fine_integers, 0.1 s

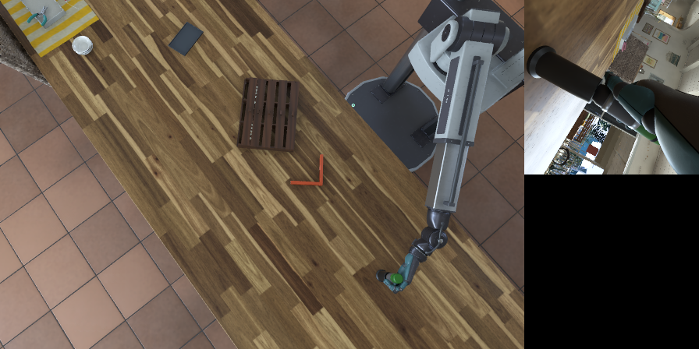R 745 457 129, 85 -46 -27, 48 88 -2, 0, tips 63 96 80, 22 65 103, 5 65 108, -12 60 102, -32 76 96. Base. Camera 1005 122 1434, -11 -17 -98, -79 61 -2
74491,45703,12882,4422,18013,-3655,0,6337,9585,7951,2179,6497,10318,463,6541,10822,-1166,6048,10245,-3250,7643,9587,0,0,0

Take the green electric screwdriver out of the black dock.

74680,45830,12669,4164,18124,-3829,0,6489,9550,7944,2197,7000,10512,463,5309,9873,-1168,4861,9294,-3258,7592,9579,0,-3,0
